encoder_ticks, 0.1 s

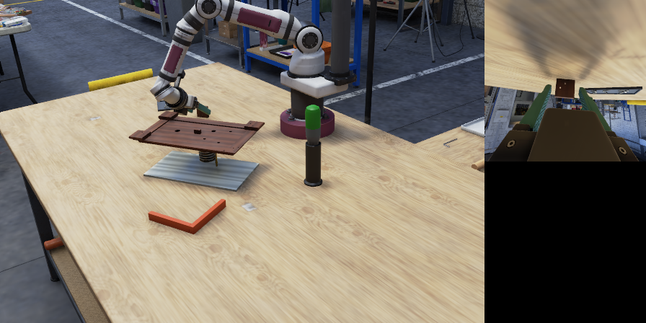R joints 25 62 91 -72 85 -49, 228 -296 32, -68 -45 -57, 55 -83 0, 56. Camera 957 1205 667, -45 -77 -45, -84 53 -6
2335,2751,3078,1225,3018,1486,56

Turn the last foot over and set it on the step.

2347,2756,3088,1218,2999,1501,56
